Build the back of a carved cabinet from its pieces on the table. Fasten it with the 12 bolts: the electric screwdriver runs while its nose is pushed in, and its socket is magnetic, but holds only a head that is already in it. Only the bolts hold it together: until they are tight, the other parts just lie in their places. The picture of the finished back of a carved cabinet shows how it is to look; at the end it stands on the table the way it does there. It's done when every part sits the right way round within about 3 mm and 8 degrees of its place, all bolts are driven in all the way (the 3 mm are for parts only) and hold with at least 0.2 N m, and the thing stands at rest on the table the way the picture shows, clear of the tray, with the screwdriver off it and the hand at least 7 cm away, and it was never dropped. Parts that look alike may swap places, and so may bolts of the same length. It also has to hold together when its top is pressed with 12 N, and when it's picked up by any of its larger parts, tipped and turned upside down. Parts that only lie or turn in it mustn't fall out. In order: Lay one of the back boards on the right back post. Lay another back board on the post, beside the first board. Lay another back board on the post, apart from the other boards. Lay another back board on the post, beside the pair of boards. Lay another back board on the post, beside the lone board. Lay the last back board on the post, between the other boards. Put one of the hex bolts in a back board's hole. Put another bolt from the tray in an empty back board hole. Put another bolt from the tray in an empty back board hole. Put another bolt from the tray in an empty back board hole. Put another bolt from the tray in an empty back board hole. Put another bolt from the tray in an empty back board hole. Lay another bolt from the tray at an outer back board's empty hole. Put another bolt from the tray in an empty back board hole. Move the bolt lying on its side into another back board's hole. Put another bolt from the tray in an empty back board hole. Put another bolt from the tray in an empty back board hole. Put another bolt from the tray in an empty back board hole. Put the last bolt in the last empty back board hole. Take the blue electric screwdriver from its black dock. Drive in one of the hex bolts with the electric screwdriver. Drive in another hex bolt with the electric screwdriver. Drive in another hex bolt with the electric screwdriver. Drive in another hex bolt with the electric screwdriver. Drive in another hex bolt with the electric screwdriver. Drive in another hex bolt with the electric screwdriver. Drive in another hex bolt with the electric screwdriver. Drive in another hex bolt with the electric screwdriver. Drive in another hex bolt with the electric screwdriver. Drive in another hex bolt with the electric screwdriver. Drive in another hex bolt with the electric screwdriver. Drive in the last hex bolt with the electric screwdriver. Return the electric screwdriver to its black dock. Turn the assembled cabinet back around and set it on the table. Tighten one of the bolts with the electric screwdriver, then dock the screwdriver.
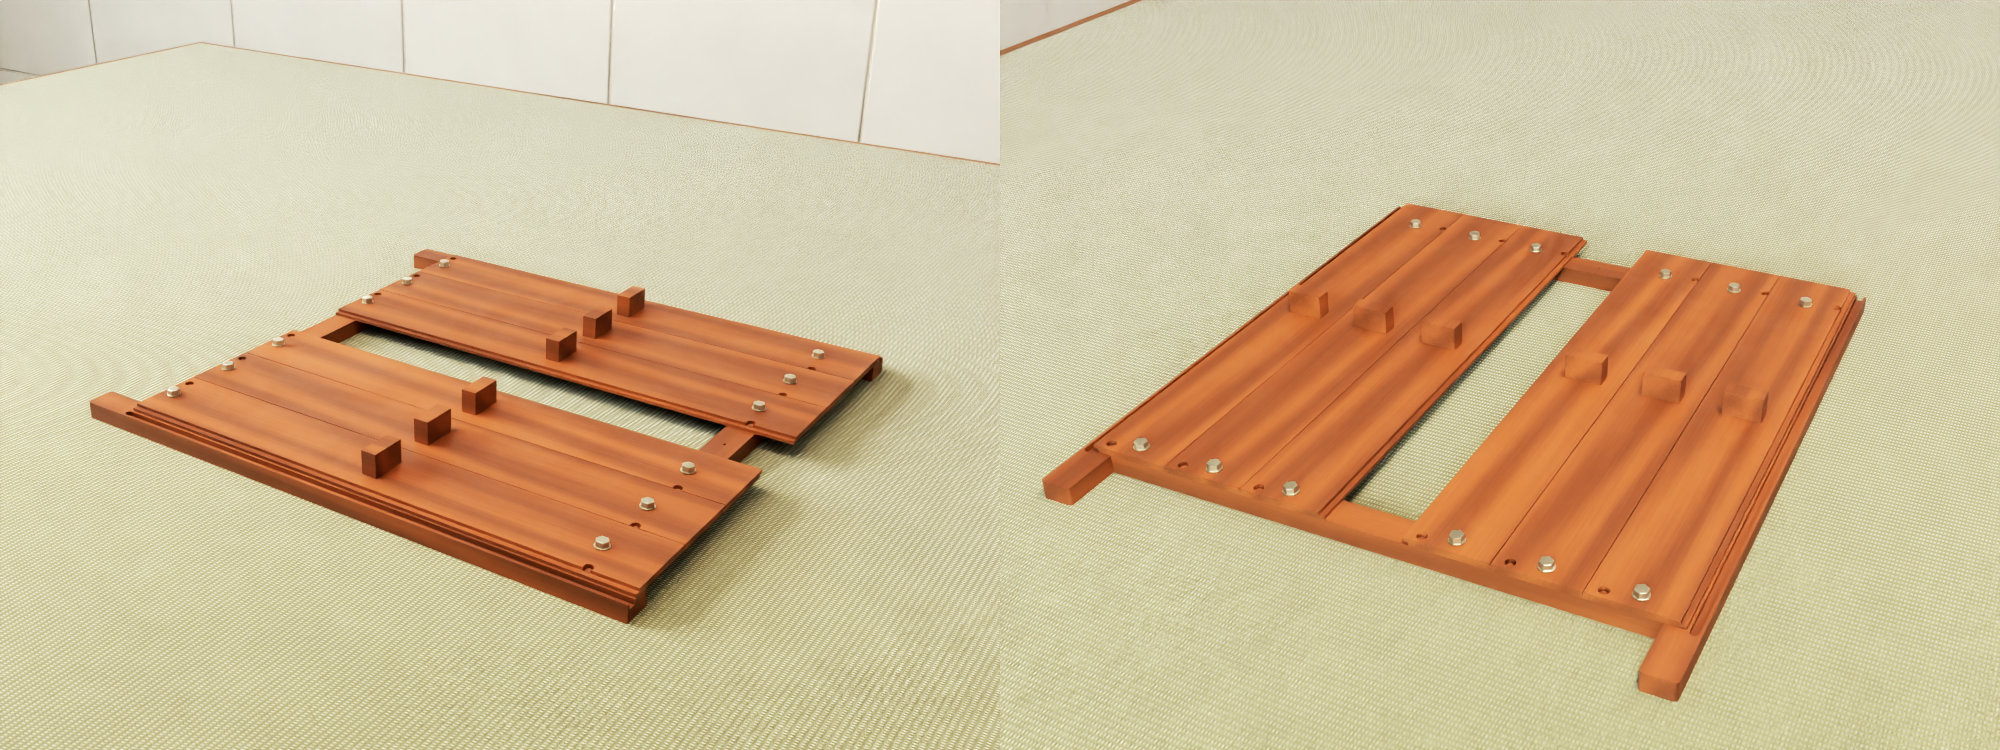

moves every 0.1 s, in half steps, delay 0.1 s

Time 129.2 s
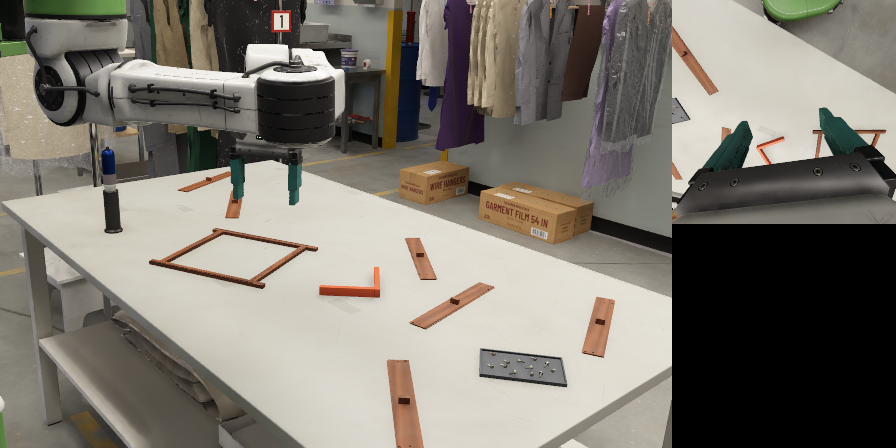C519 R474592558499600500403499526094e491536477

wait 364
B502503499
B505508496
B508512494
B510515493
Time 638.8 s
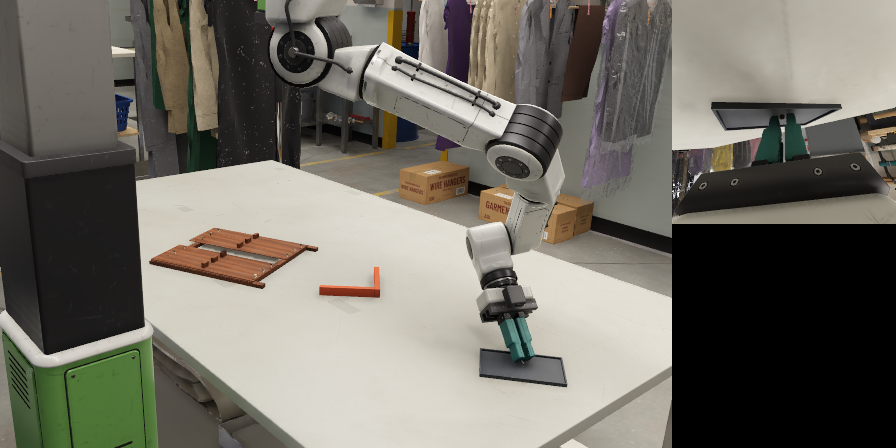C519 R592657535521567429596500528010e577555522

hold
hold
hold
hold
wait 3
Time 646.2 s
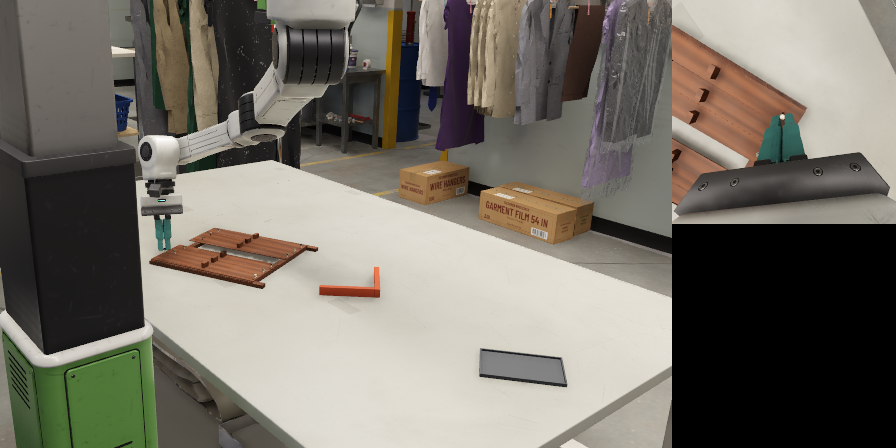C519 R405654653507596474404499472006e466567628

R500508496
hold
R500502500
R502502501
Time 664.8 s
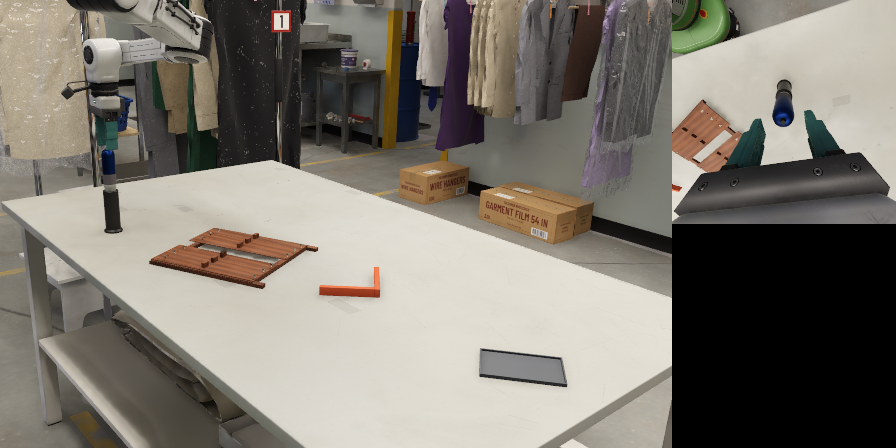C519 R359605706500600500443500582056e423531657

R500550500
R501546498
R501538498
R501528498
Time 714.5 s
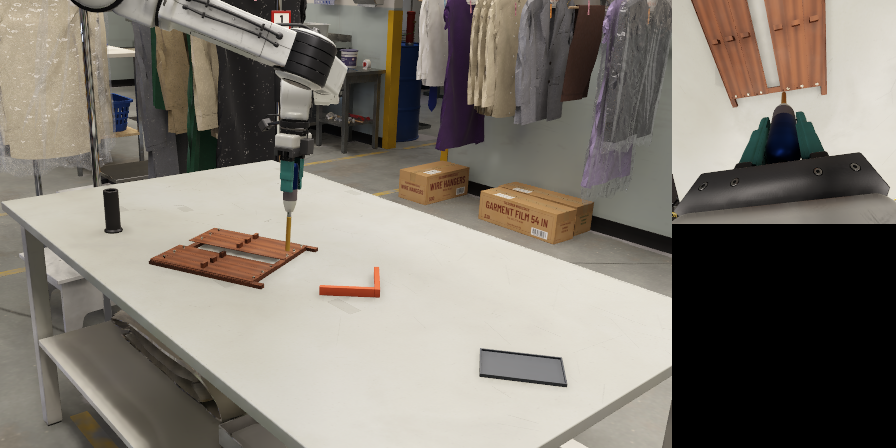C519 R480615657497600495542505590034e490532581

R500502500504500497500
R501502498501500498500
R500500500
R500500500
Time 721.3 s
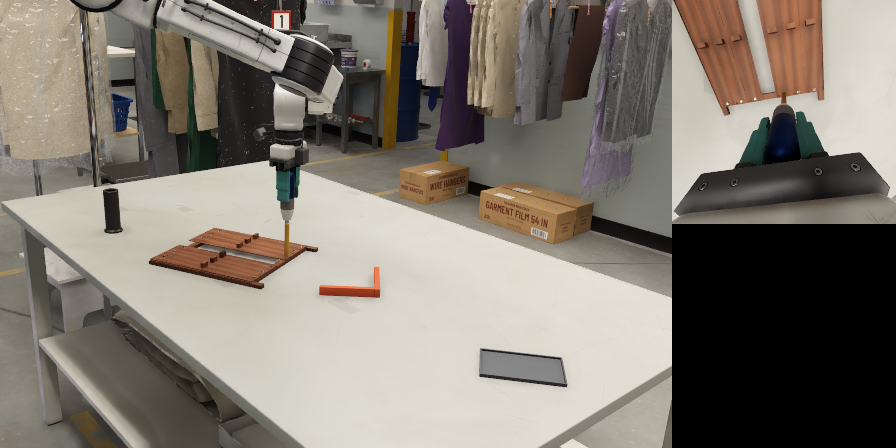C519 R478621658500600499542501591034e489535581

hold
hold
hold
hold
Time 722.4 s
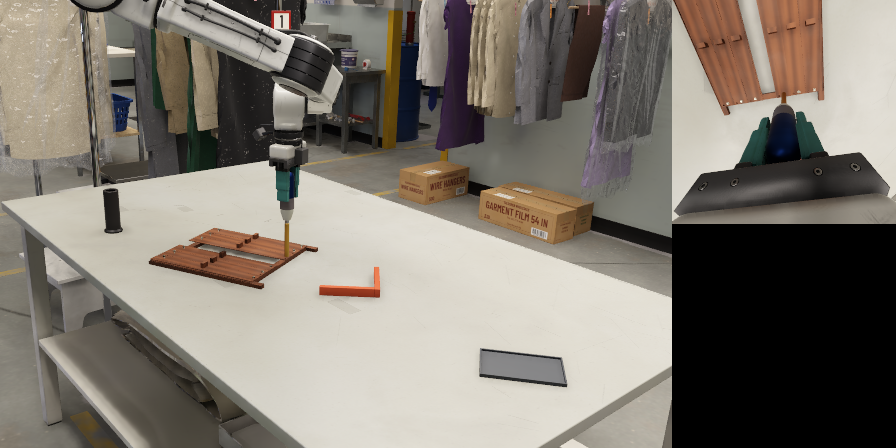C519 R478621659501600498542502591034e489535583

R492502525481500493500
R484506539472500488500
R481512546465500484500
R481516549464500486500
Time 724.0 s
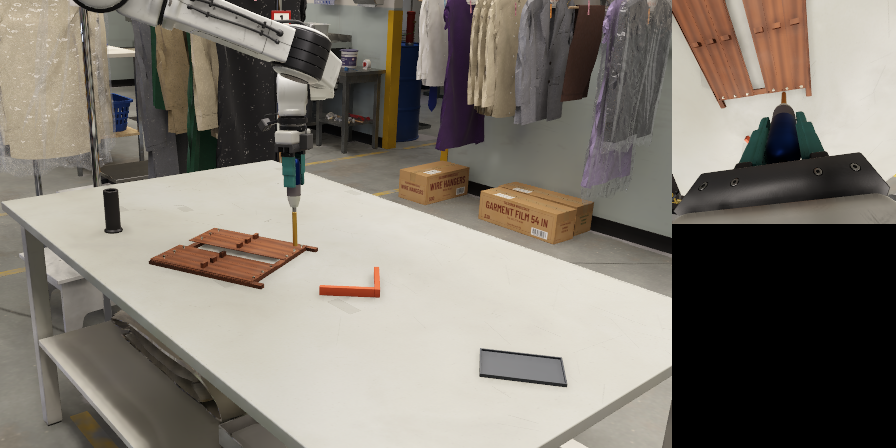C519 R482615667503600492542506590034e488531595

R512498490512500504500
R505502496505500503500
hold
R500500500
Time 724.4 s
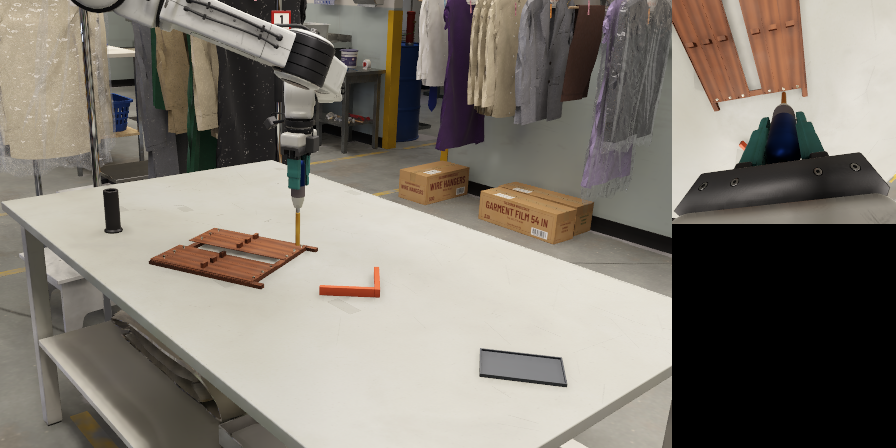C519 R484616665500600500542500591034e489532586

R500500500
hold
hold
hold
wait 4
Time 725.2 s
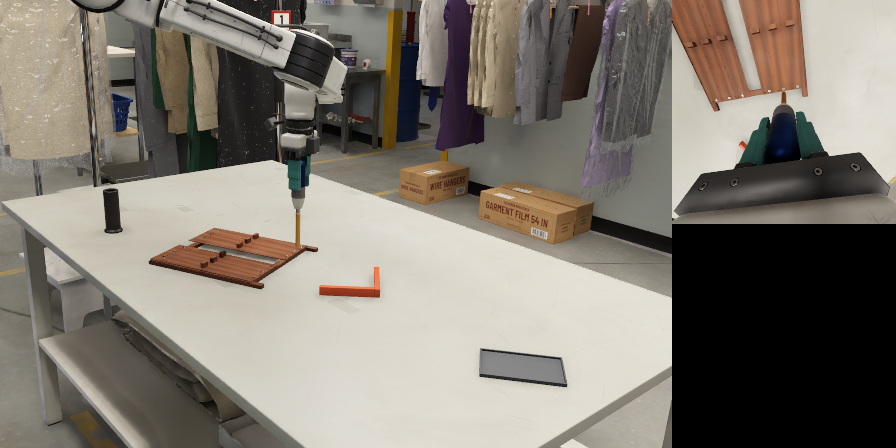C519 R484616665500600500542500591034e489533586

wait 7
R497498501
R495500502
R492502503
R491502504
R493502505
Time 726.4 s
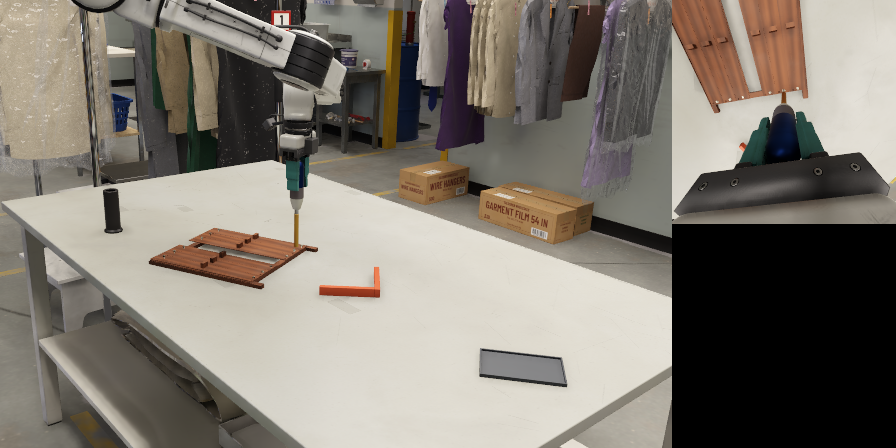C519 R483617666500600500542500591034e489533587

R494504503
R497506501
R498506499
R500506500
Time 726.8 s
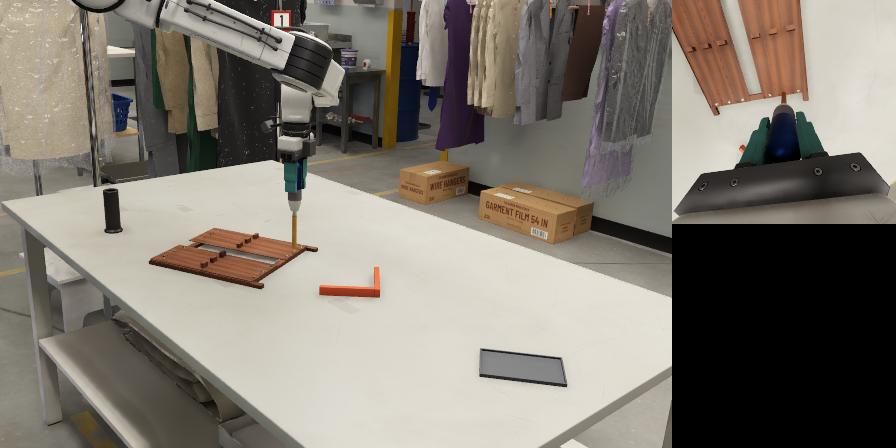C519 R482618666500600500542500591034e488534588

R500506500
R500506500
R500504500
R500504500
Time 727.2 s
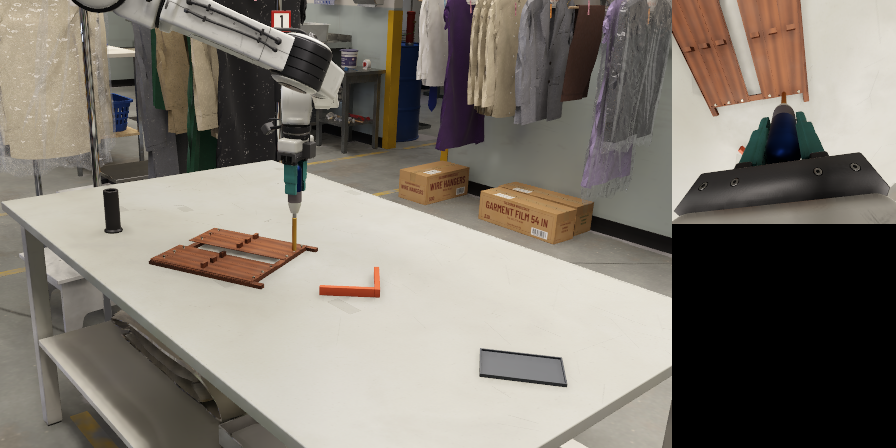C519 R482619667500600500542500591034e488535588

hold
hold
hold
hold
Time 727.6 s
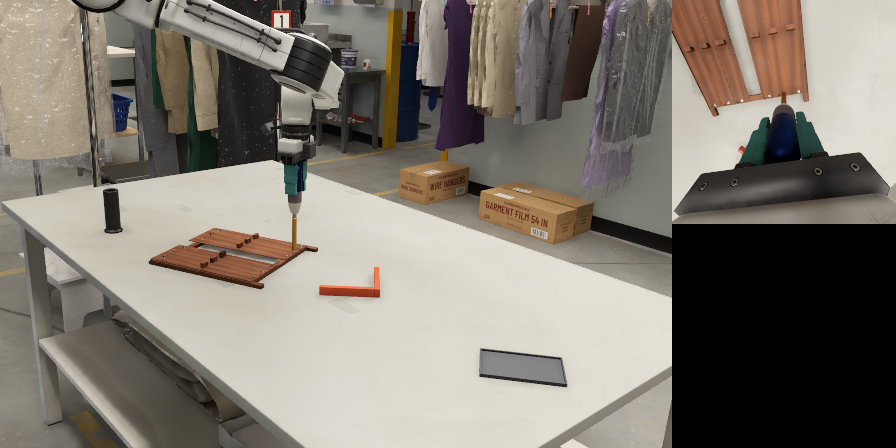C519 R482619667500600500542500591034e488535588

hold
hold
hold
hold
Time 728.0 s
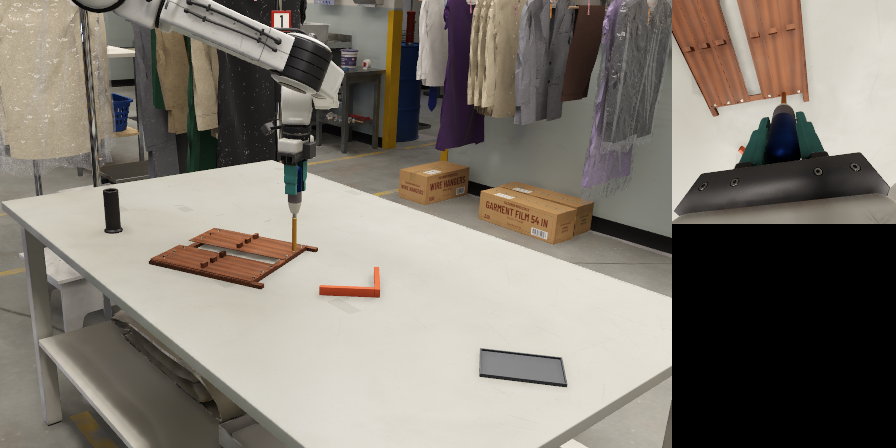C519 R482619667500600500542500591034e488535588

hold
R500504500
hold
R498506499
R498508499
R500508500
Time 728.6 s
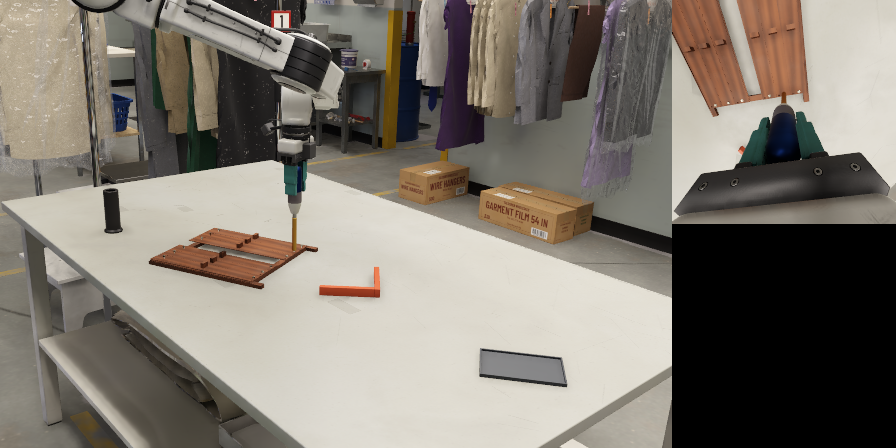C519 R482620667500600500542500591034e488535589

R501510498
hold
hold
R500508500
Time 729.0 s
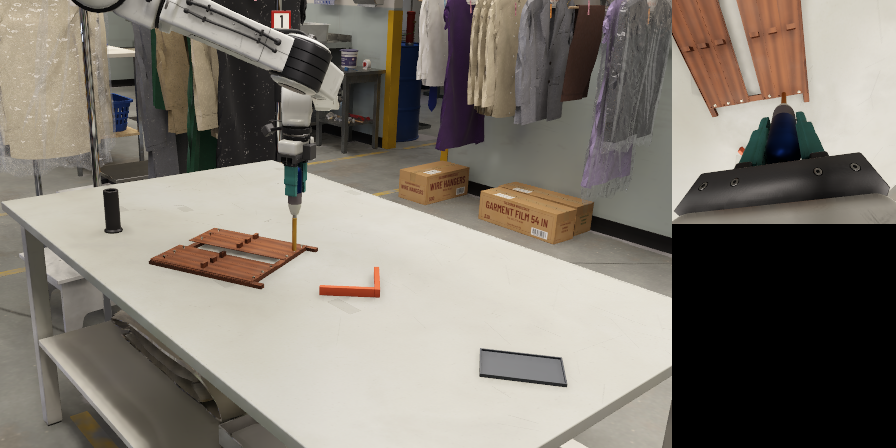C519 R482620666500600500542500591034e488535588

R498508499
R498508499
hold
hold
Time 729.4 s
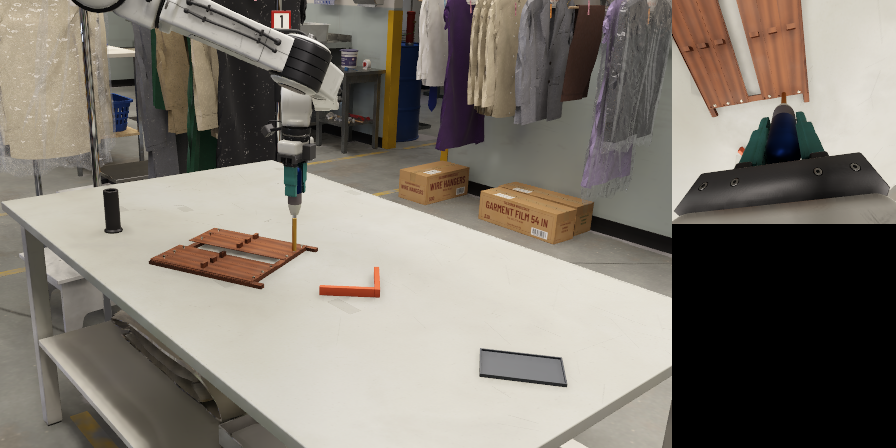C519 R482620667500600500542500591034e488535589

R498510499
hold
hold
hold
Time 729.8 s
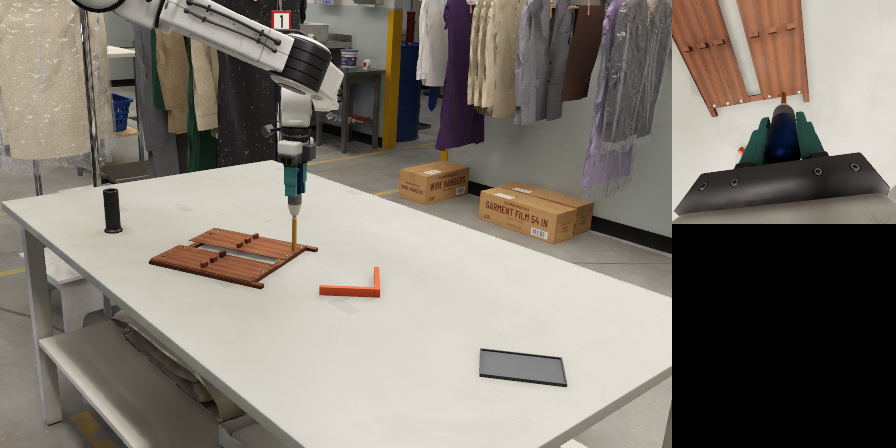C519 R482621667500600500542500591034e488535589

R500510500
hold
hold
hold
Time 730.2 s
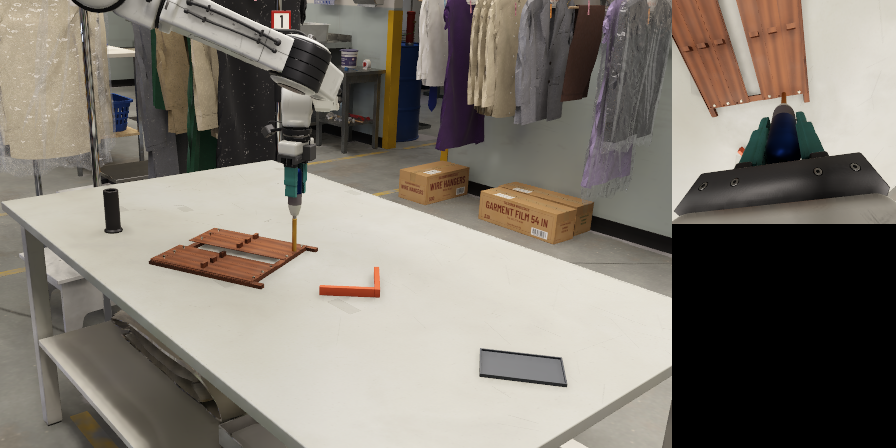C519 R482621667500600499542501591034e488535589

hold
R501510498
hold
hold
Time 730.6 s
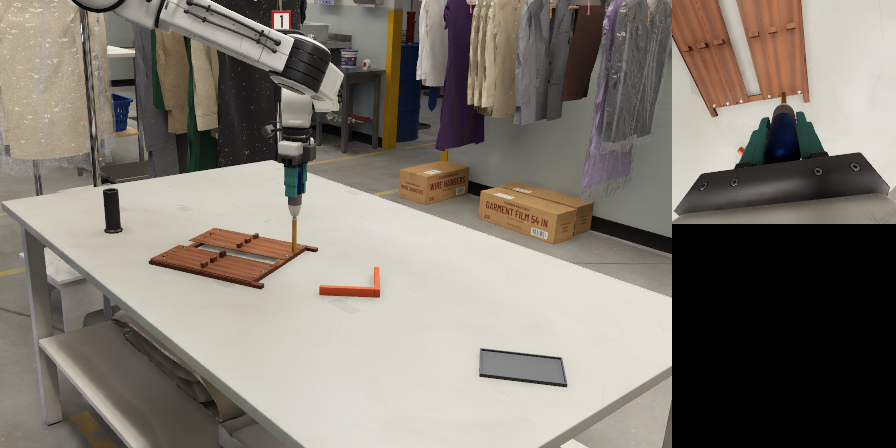C519 R482621667499600500542501591034e488535589

R498510499
hold
hold
hold
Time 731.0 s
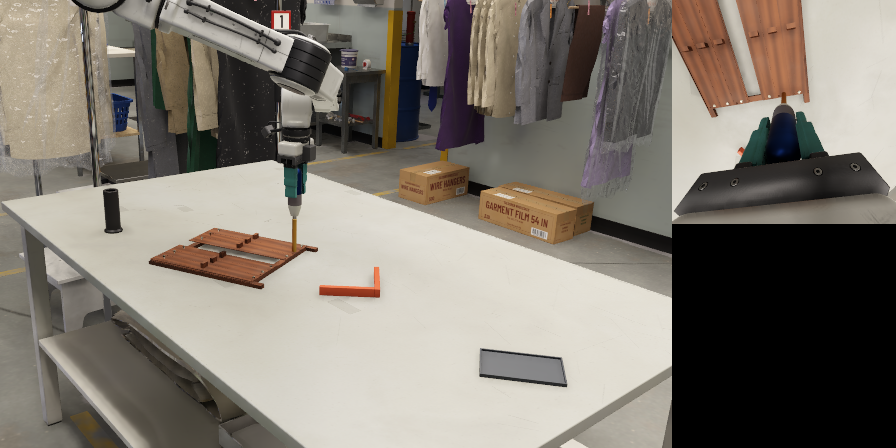C519 R482621667500600499542501591034e488535589

hold
hold
hold
hold
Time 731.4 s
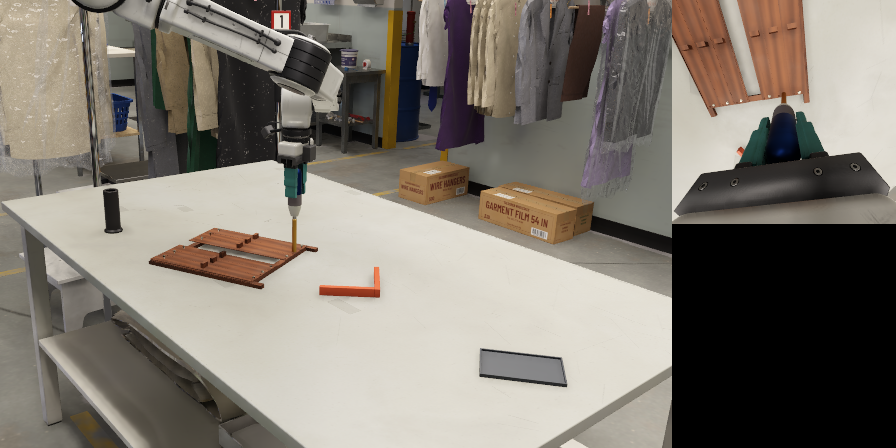C519 R482621667500600500541500591034e488535589

hold
hold
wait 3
R501508498
R501506498502500501500
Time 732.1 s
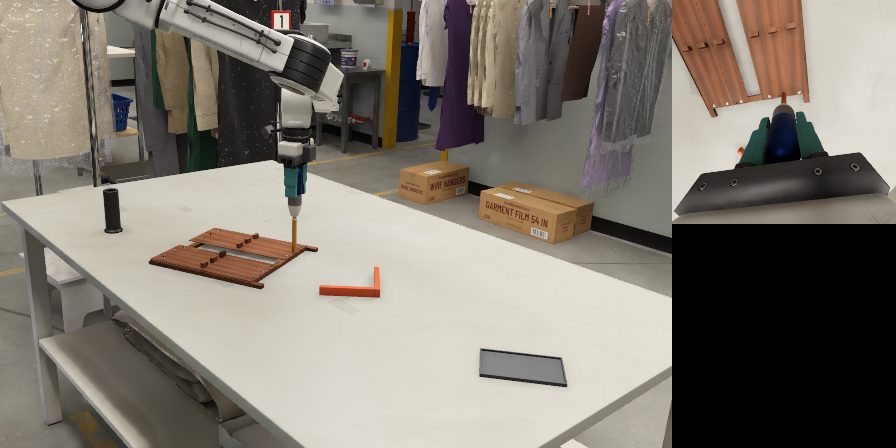C519 R482621667500600500542501591034e488535589

R506504497502500505500
R513502496503500511500
R526502493505500521500
R540506492507500531500
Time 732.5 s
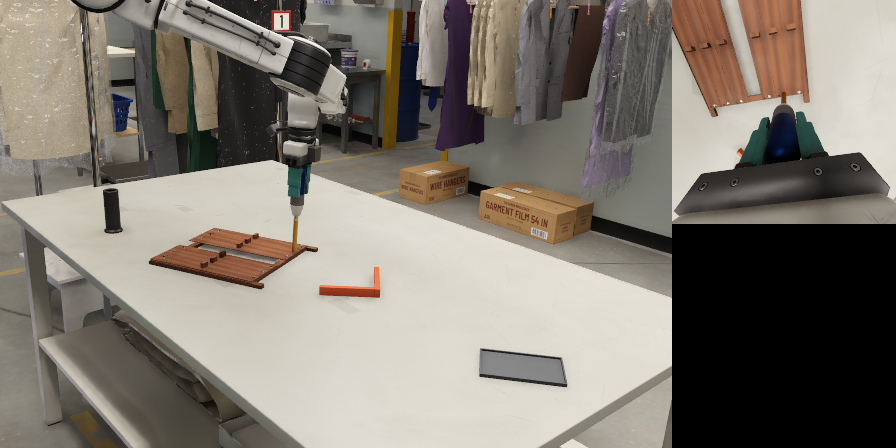C519 R485621666493600501542502591034e488536587

R548510491507502538500
R549514492507500539500
R542514493506500532500
R531508493506500523500
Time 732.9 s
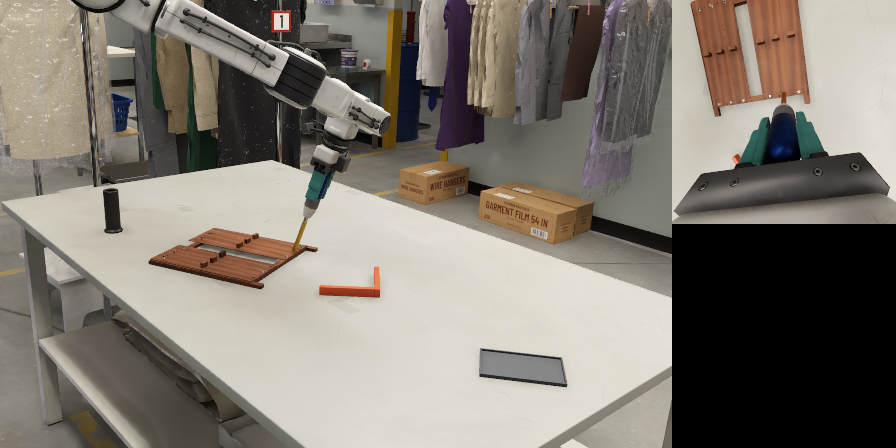C519 R496623664462592506540510591034e484542590

R518500496504500513500
R509488500501500503500
R498480508497500492500
R486472518497500480500
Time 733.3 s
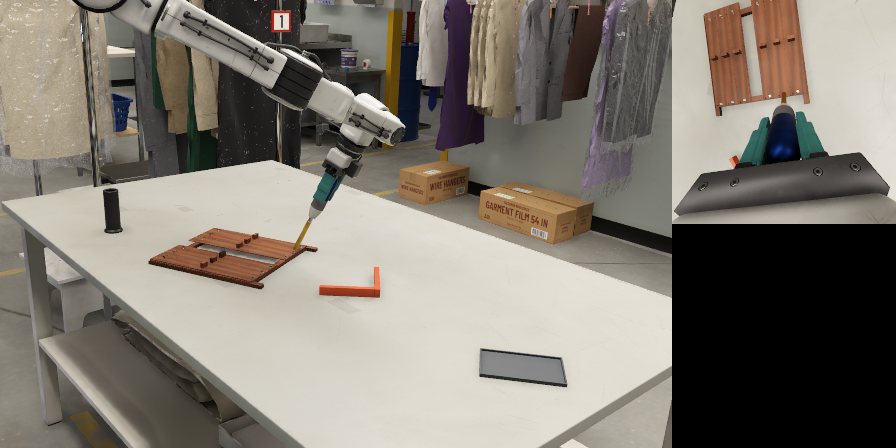C519 R498622664458591508540511591034e484542592

R475472526495500470500
R469474529493500465500
R469478529493500465500
R473482526494500468500
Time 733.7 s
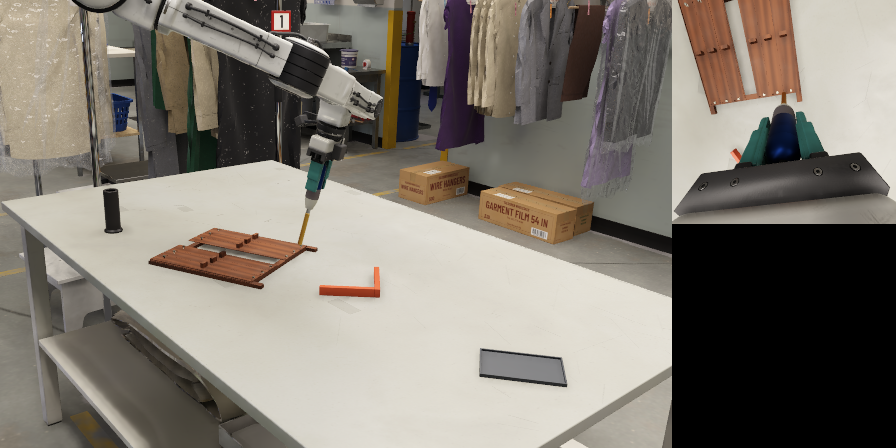C519 R492616670484599503542504591034e488535591

R477486522496500473500
R482492518499500481500
R490498511498500490500
R496502503498500495500
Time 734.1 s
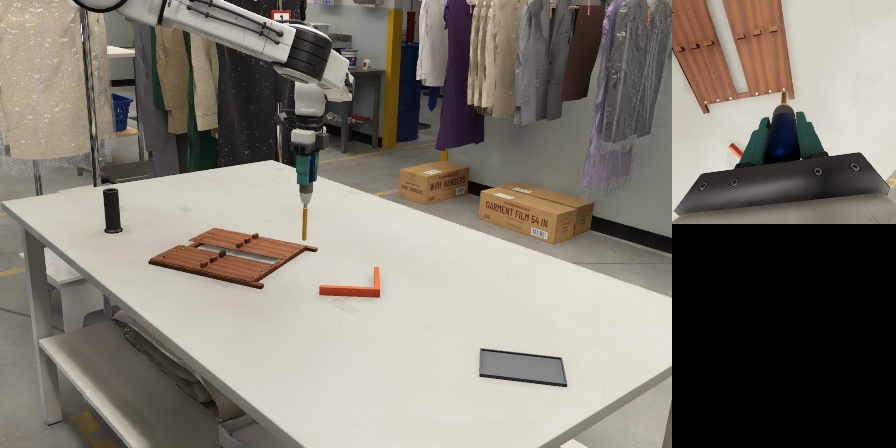C519 R488615674499600501542500591034e488531595

hold
R500500500
R500500500
hold
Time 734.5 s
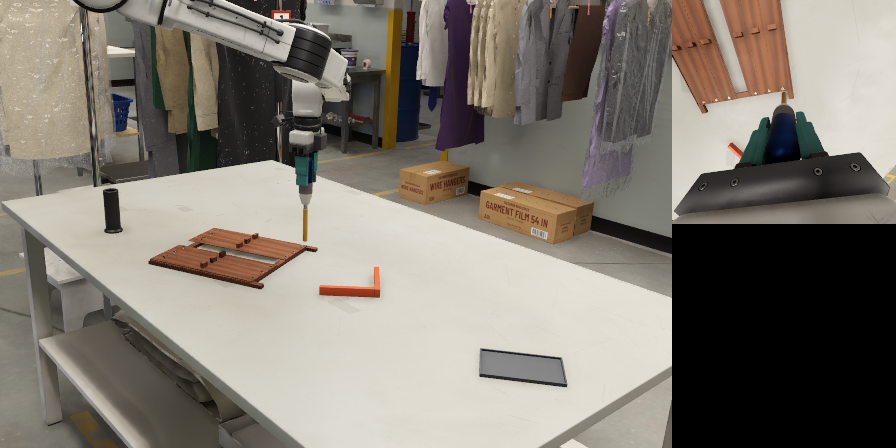C519 R488616674500600500542500591034e488531595

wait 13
R496498500
R492500503
R489502503
R490502502
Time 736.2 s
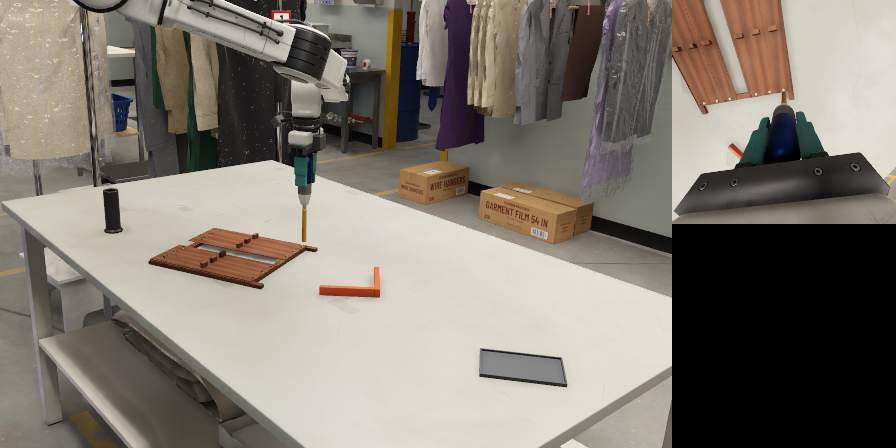C519 R487616674500600500542500591034e488531596

R492504503
R495506502e495512502
R497506501
R498506499
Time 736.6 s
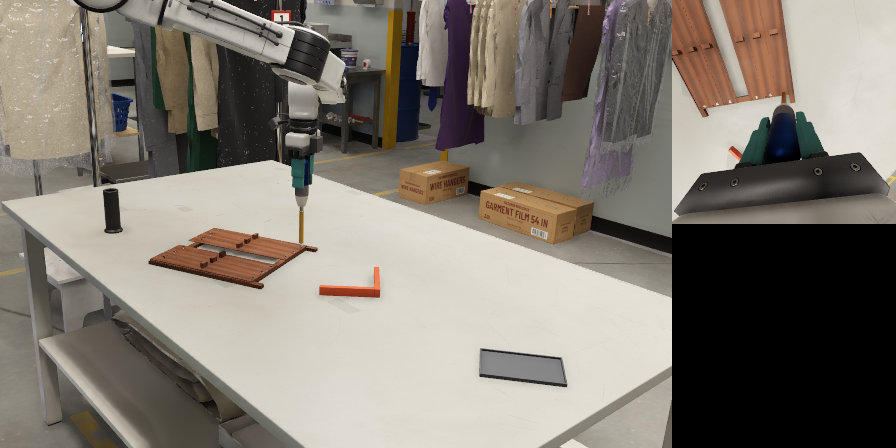C519 R486618675500600500542500591034e487533596

R498504499
R498504499
R498506499
R498508499
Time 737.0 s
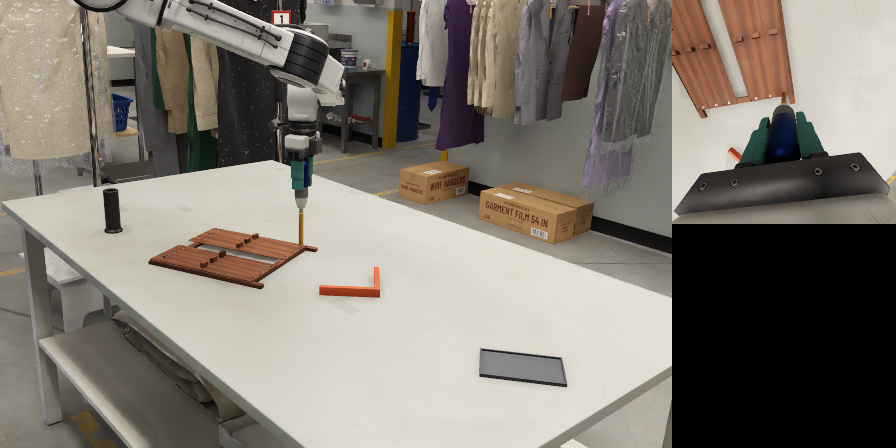C519 R486619675500600501542499591034e487533596

hold
R498506499
hold
hold
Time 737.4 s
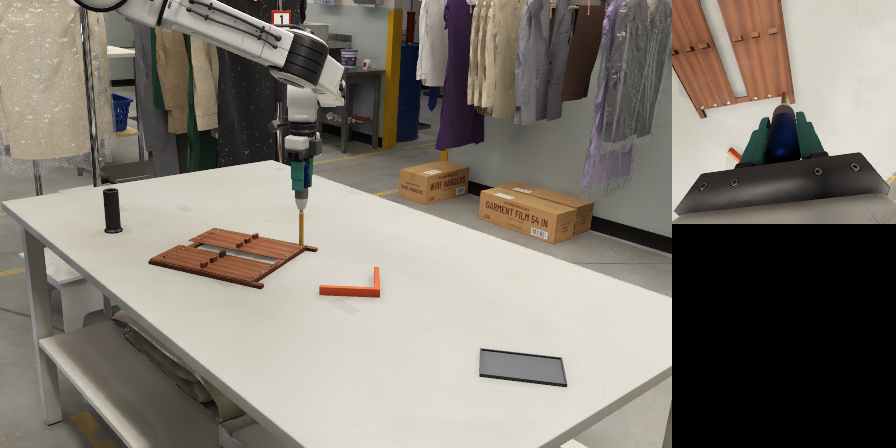C519 R486619675500600500542500591034e486533597

hold
hold
hold
hold
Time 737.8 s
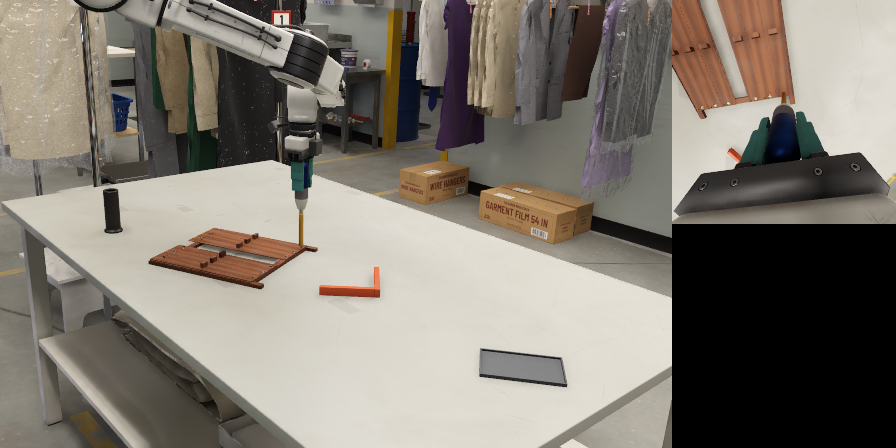C519 R486619675500600500542500591034e486534596

R498506499
R499508497
R498510499
R498510499
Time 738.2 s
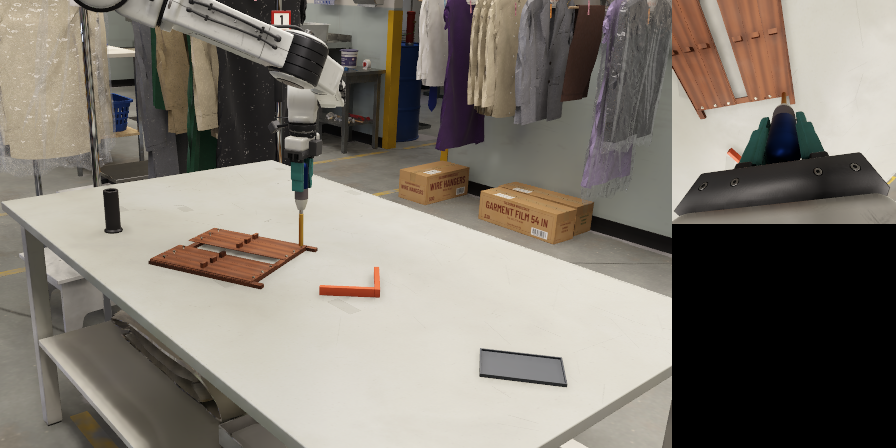C519 R486620675500600501542499591034e486534596

R498510499
R499510497
hold
hold
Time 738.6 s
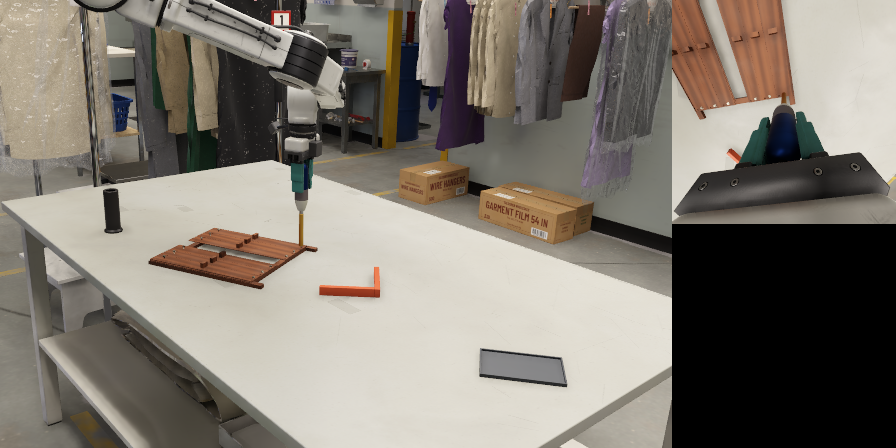C519 R486620675500600500542500591034e486534596

hold
hold
R498508499
hold
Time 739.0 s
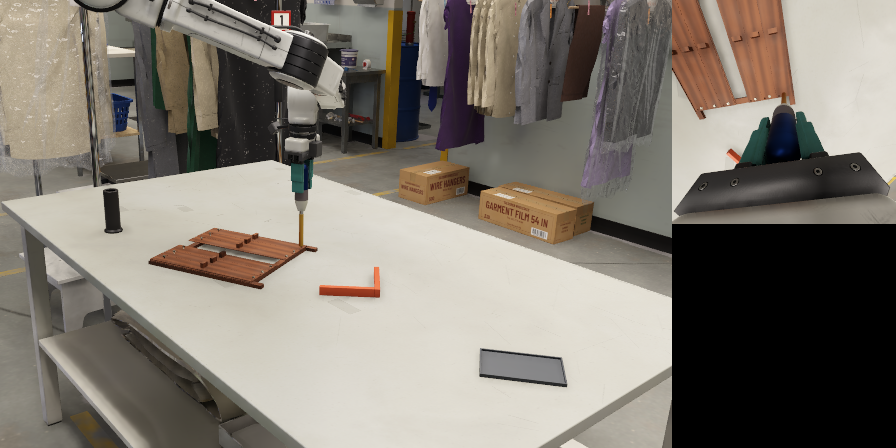C519 R486620675500600501542499591034e486534597

R498510499
hold
hold
hold
